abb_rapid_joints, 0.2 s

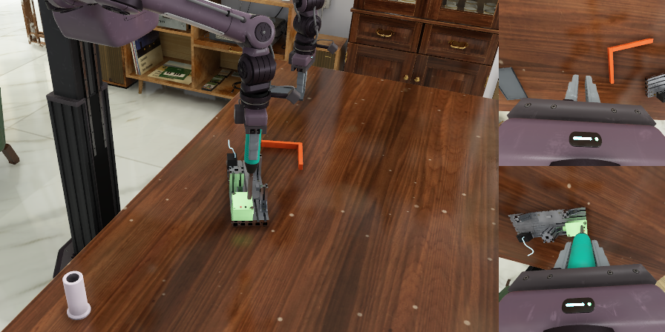R joints 107 32 -125 84 -66 17 -65, 553 -213 226, 0 0 -100, 44 -90 0, 36. L joints 91 49 -109 84 -72 2 -54, 526 302 172, 1 0 -100, 0 -100 0, 12. Torso joints 807. Base. Camera 908 -1225 873, -28 79 -54, 93 36 4
T_ROB_R: MoveAbsJ [107.2,32.0,-124.8,84.2,-65.8,16.9,-65.0], vmax, fine, tool0;
T_ROB_R: g_MoveTo 36.0;
T_ROB_L: MoveAbsJ [91.4,48.7,-109.3,84.3,-71.6,2.3,-54.4], vmax, fine, tool0;
T_ROB_L: g_MoveTo 12.3;
Set_torso [806.7];
Set_base [0.0,0.0,0.0];

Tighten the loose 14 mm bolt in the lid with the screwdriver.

T_ROB_R: MoveAbsJ [105.7,31.5,-124.6,81.1,-65.6,16.9,-67.1], vmax, fine, tool0;
T_ROB_R: g_MoveTo 26.2;
T_ROB_L: MoveAbsJ [91.4,48.8,-109.3,84.3,-71.5,2.3,-54.4], vmax, fine, tool0;
Set_base [0.0,-0.1,0.0];
